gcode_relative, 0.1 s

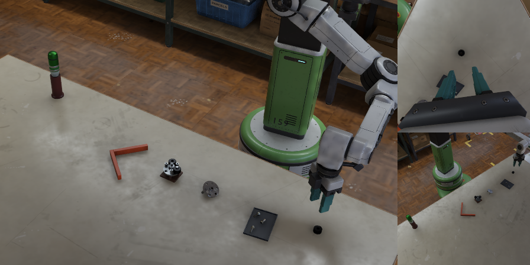R 736 258 139, 0 0 -100, 71 70 0, 40. Base. Camera 2000 317 1349, -73 -26 -63, -36 93 5

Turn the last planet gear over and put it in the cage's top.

G91 G1 X0.2 Y-0.2 Z-11.7
